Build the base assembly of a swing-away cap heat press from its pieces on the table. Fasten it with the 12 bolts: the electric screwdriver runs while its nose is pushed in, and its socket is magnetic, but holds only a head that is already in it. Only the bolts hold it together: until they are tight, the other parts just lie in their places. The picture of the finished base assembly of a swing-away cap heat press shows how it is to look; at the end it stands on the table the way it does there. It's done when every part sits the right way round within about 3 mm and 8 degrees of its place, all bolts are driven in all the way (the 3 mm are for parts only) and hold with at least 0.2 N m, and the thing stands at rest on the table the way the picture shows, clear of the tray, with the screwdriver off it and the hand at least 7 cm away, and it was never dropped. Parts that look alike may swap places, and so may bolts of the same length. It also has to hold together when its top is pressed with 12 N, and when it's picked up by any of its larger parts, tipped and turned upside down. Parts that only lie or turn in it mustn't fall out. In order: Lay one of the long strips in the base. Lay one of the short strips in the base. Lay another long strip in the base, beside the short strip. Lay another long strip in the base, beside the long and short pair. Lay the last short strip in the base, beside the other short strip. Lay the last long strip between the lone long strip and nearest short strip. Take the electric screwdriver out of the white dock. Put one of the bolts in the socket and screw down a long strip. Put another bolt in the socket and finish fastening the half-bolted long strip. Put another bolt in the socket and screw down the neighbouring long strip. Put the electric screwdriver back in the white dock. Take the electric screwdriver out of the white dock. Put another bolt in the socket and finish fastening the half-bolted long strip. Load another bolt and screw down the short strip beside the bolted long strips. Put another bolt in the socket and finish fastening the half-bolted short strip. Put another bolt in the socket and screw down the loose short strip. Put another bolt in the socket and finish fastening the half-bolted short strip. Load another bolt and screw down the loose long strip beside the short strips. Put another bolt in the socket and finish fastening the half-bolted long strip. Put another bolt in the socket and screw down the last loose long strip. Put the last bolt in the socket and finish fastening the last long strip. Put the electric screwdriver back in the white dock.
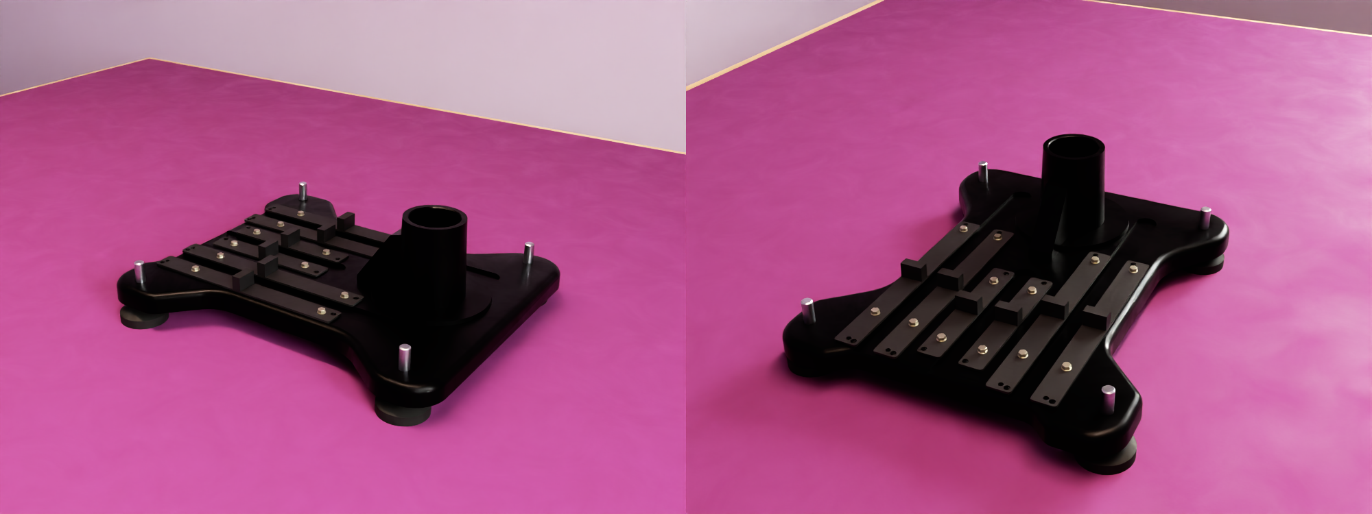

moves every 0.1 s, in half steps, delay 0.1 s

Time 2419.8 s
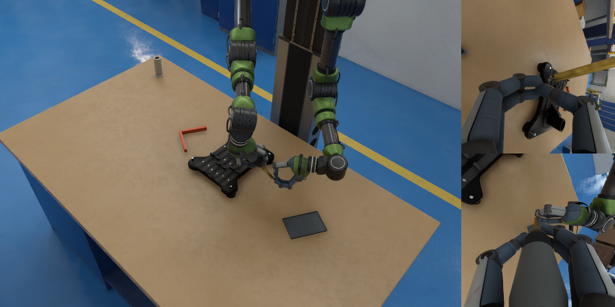C545 R530765500553583519582444512018t500478644i512513646m488514647e515706578 L547796506425566498438430534000t500505629i512496630m488496631e595744583

hold
hold
hold
hold
hold
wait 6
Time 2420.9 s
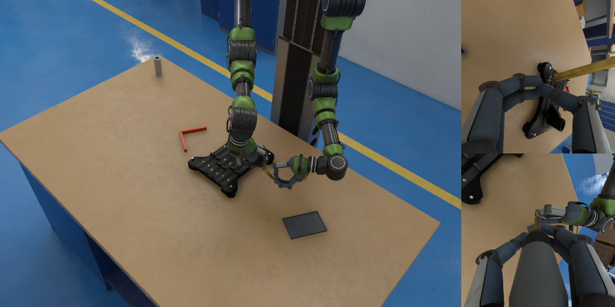C545 R530765500553583519582444512018t500478644i512513646m488514647e515706578 L547796506425566498438430534000t500505629i512496630m488496631e595744583

hold
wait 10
Rm500480491
hold
hold
hold
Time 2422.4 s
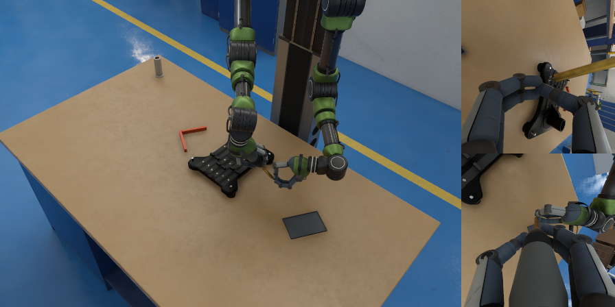C545 R530765500553583519582444512018t500478644i512513646m488514647e515706578 L547796506425566498438430534000t500505629i512496630m488496631e595744583

hold
hold
hold
hold
hold
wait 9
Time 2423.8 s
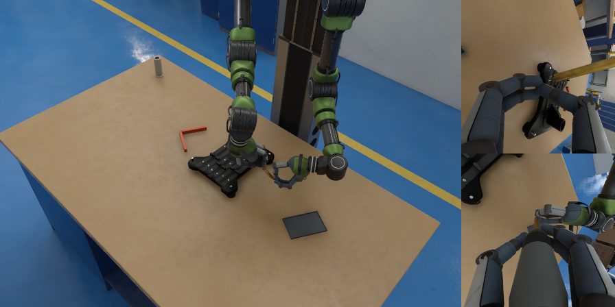C545 R530765500553583519582444512018t500478644i512513646m488514647e515706578 L547796506425566498438430534000t500505629i512496630m488496631e595744583

hold
hold
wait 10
R495492503 L502500502
R489484504498498500500
R482484509496496499500 L504502503
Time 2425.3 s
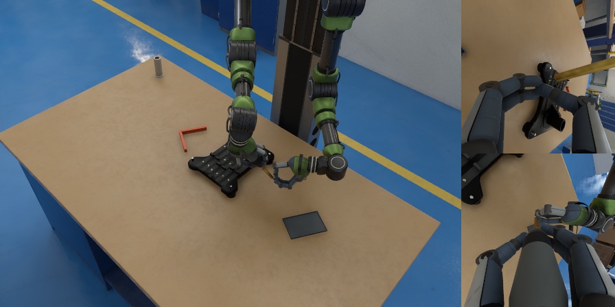C545 R529764500553583519582444512018t500478644i512513646m488514647e515706578 L547796506425566498438430534000t500505629i512496630m488496631e595744583

R476494520492492499500 L504504503
R471508533486486497500 Lt500503501i500497501m500498501
R466518549483482495500 L502502502t500515506i500485506m500485506
R464524562478478496500 Lt500524508i500472508m500471508
R466524573478476498500 L502500502t500531507i500475507
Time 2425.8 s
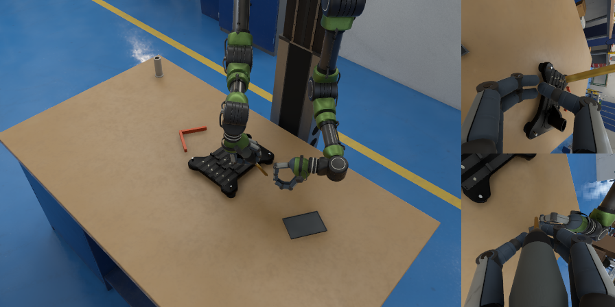C545 R524766505554583516579444524018t500478644i512513646m488514647e512714585 L548798506425566498438429534005t500512632i512489633m488490634e595745583

R471524580478476500500 L500500500i500477503m500477503
R474520581477476502500 L500500498i500487501
R479520577479476504500 L499498496
R482516572480476506500 L499498494
R485518566480478506500 L497496493
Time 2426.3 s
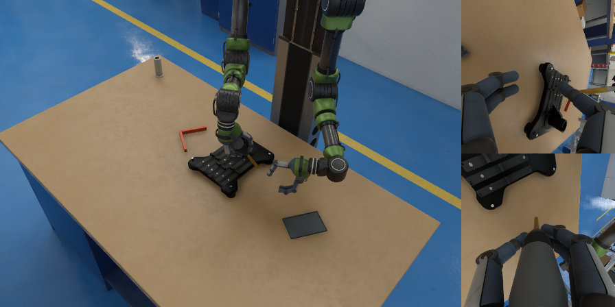C545 R518771522550586511573451547018t500478644i512513646m488514647e510731606 L548798505425566498438430534059t500539638i512463639m488463639e595745582

R486520564480480508500 L496496491
R486522564478480508500 L494494489
R487520567478480508500 L492492486
R491520570478480508500 L490490486
R497518571480480510500 L489490484
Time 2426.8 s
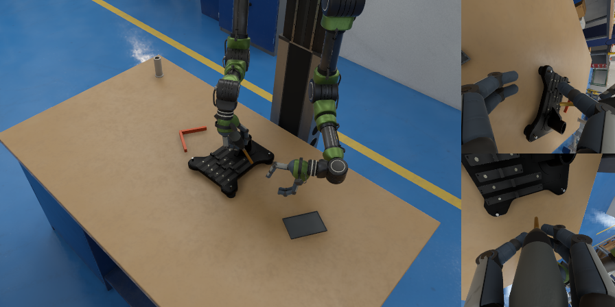C545 R514776535543590505567464565018t500478644i512513646m488514647e512740626 L547797502425566498438429534060t500539638i512462639m488462639e595745579

R506516566485480515500 L489488482
R515514558490478522500 L488486479
R528512546493478525500 L486486479
R534510537497478528500 L486486477
R539506530500480531500 L486486477
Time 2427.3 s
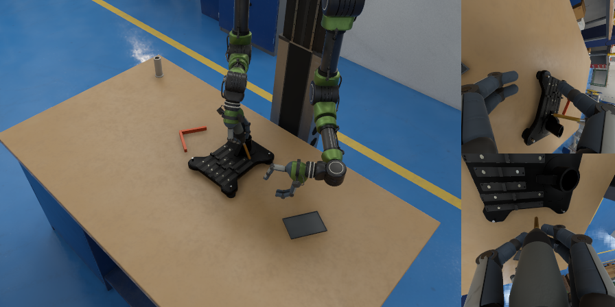C545 R517780548529596502559481579018t500478644i512513646m488514647e514744644 L544794497425566498438430534060t500539638i512462639m488462639e595745575

R540504524500480531500 L486484477
R539504520500482531500 L484484479
R537506517501484529500 L486486479
R530514514500486522500 L488488479
R522522512499490516500 L487488481
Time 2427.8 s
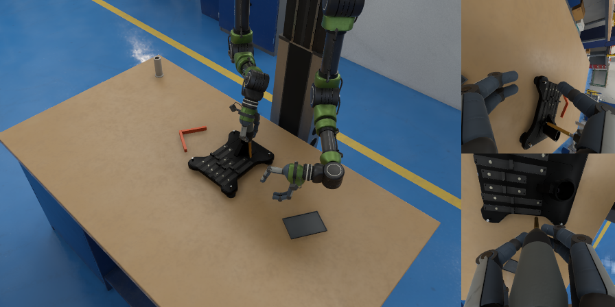C545 R525782552506600505550493586018t500478644i512513646m488514647e516744648 L541792492425566498438430534060t500539638i512462639m488462639e595744571

R513528509500494510500 L489490484
R505528507 L490492488
R501522504 L494494491
L497496495
R502502502498500500500
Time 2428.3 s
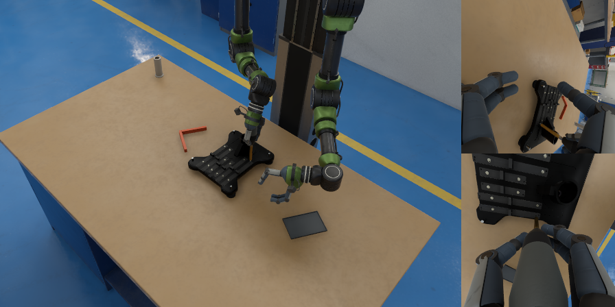C545 R527788553500600505547496588018t500478644i512513646m488514647e516744650 L538790488425566498438430534060t500539638i512462639m488462639e595744567

hold
hold
R499496504
hold
hold
hold
